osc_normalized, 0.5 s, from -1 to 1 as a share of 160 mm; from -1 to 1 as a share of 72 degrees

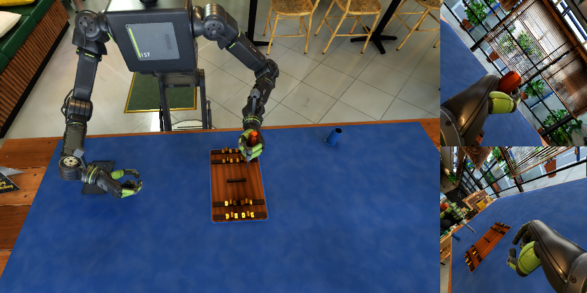R 538 -52 127, -38 82 -42, 91 42 -1, 1, tips 18 35 107, 19 59 108, 6 44 74, -10 40 66, -21 39 59. L 534 274 258, 66 -75 7, -74 -66 -9, 0, tips 35 -64 102, 20 -37 68, 5 -36 68, -9 -32 64, -22 -30 61. Base. Camera 860 225 824, -53 0 -85, 4 100 -2

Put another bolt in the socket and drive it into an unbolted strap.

[0.000, 0.000, 0.000, 0.000, 0.000, 0.000, 0.97, 0.000, 0.000, 0.000, 0.000, 0.000, 0.000, 0.000, 0.000, 0.000, 0.000, 0.000, 0.000, 0.000, 0.000, 0.000, -0.634, 0.022, -0.188, 0.024, 0.007, -0.015, 1.00, 0.000, 0.000, 0.000, -0.007, 0.001, 0.005, 0.000, 0.000, 0.000, 0.000, 0.000, 0.000, 0.000, 0.000, 0.000, 0.000, 0.000, 0.000]
